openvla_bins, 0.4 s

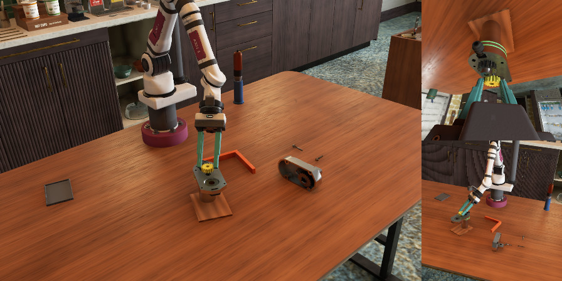R -8 62 1118, -6 96 -26, 99 2 -15, 33. Camera 737, -5 -87 -49

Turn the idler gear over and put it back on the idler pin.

128 130 128 127 118 122 1
